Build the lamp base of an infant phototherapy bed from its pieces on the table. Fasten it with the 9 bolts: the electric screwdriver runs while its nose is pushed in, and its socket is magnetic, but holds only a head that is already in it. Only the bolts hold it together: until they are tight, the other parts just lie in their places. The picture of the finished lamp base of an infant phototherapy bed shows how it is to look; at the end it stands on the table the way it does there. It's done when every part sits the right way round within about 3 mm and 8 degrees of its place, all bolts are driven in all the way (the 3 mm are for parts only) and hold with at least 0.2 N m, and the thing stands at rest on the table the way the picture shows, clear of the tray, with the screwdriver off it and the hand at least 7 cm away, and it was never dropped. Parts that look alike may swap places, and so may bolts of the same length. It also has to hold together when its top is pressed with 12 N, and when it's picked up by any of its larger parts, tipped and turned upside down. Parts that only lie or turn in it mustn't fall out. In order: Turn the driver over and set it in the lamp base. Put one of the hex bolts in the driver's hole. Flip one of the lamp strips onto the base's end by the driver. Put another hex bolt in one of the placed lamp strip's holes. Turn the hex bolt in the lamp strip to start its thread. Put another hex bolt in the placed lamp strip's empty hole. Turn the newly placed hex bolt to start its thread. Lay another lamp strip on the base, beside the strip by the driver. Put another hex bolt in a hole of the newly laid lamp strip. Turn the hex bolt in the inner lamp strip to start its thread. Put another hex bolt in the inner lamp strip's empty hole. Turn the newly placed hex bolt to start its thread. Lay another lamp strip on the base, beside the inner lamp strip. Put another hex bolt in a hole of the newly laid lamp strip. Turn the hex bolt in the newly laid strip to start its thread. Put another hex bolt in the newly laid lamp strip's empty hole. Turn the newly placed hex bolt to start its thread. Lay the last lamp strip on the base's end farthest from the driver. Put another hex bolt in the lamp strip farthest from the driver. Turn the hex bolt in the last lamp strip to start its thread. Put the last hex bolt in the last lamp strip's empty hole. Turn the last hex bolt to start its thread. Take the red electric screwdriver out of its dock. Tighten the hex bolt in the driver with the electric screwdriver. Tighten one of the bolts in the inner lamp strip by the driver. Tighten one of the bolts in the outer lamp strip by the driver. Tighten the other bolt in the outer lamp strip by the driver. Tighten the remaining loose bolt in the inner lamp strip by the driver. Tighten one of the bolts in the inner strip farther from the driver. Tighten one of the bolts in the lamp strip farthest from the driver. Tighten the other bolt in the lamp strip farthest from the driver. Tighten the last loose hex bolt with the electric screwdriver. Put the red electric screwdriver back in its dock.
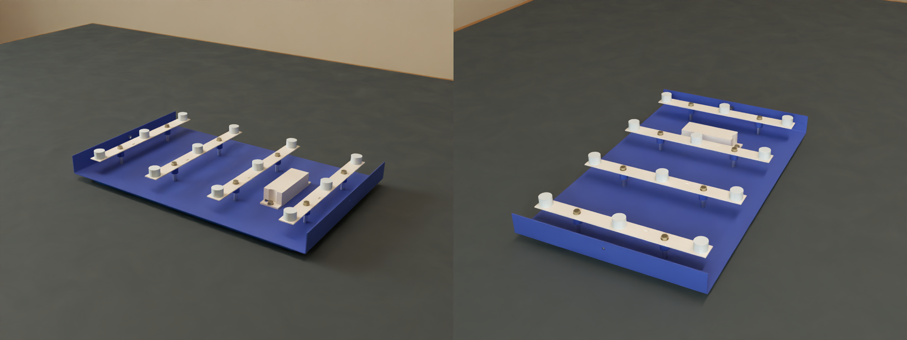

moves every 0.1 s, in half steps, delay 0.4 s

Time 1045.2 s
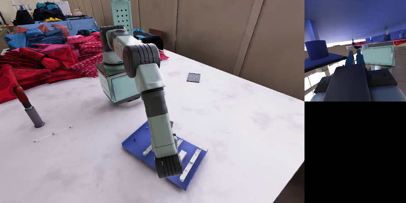C535 R508622370496537593400500496011e491540367

Re473496488
Re473496488
Re473496488
Re473496488
Re473496488
Re473496488
Re473496488
Re473496488
Re473496488
Re473496488
Re473496488
Re473496488
Re473496488
Re473496488
Re473496488
Re473496488
Re473496488
Re473496488
Re473496488
Re473496488
Re473496488
Re473496488
Re473496488
Re473496488
Re473496488
Re473496488
Re473496488
Re473496488
Re473496488
Re473496488
Re473496488
Re473496488
Re473496488
Re473496488
Re473496488
Re473496488
R500498500498500500500e475492488
R500498502496500500500
R500498500486500499500
R500498502476500498503
R500498500462500500500
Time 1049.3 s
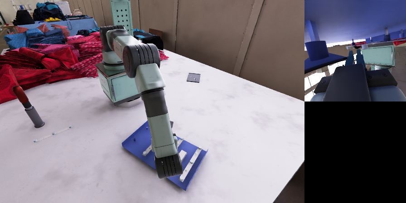C535 R508622370496537593400500496011e491540367

R498502498448500499500
R500504498440500498500
R500502498436500498500
R500502496436500498500
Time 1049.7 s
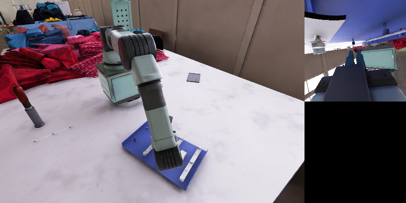C535 R508622370497548588400500496011e488533366

R498500494434500498500
R500502494434500498500
R500502494436500498500
R500502494446500499500
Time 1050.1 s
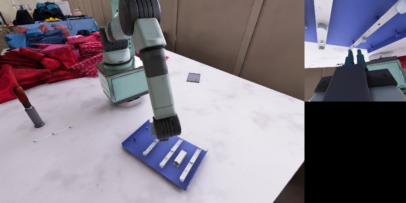C535 R508622370498583556400500496014e492504376

R500504494454500499500
R500506496470500500500
R500508498482500501500
R500506498492500499500
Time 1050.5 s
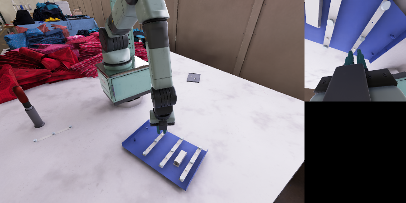C535 R508623369500598519400500496014e495492386

R500502500496500500500
R500500500
hold
hold
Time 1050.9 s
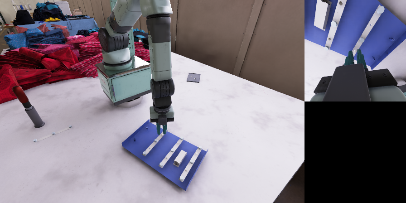C535 R508624369500600501400500496014e498488392

hold
hold
hold
hold
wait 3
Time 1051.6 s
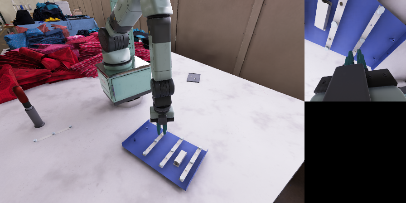C535 R508624369500600500400500496014e499488392

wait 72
R500500500500500500486
R502502500
R502504500
R502506500
R502506500
R502506500
R500506500
R500506500
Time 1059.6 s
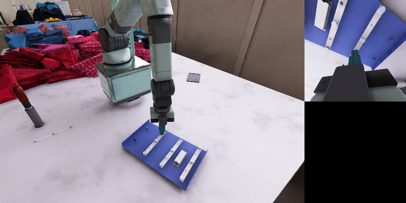C535 R508625369500600500400500496000e499488392

R500504500
hold
R500502500
hold
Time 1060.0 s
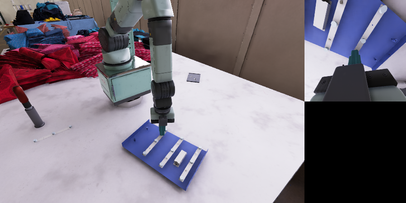C535 R508626369500600500400500496000e499489391

hold
hold
hold
hold
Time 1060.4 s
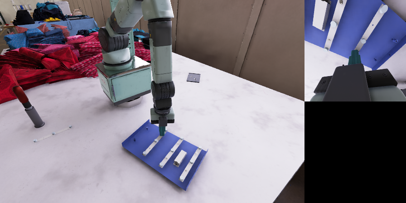C535 R508626369500600500400500496000e499490391

hold
hold
hold
hold
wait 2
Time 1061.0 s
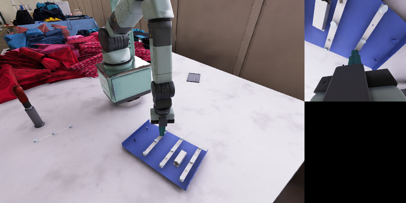C535 R508626369500600500400500496000e499490391

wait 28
R500502500
hold
R498504500
hold
R498504500500498500500
R498502500500468500500
R498502500500430500500
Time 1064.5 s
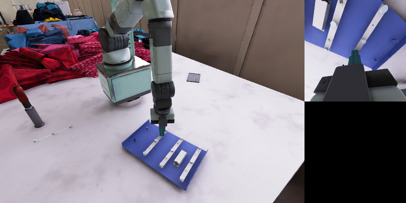C535 R508626369500600500400500496000e499490391

R498504500500406500500
R500504500500398500500
R500504500500398500500
R500502500500398500500
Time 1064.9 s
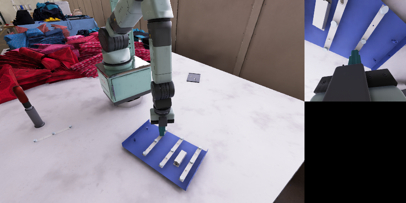C535 R508627369500600500401500489000e499490390

R500504500500398500500
R500504500500400500500
R500504500500398500500
R500502500500398500500
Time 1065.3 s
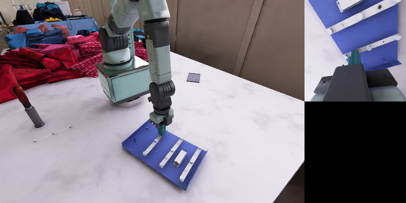C535 R508627369500600500438500422000e494489387

R500502500500398500500
R500504500500400500500
R500504500500400500500
R500504500500398500500
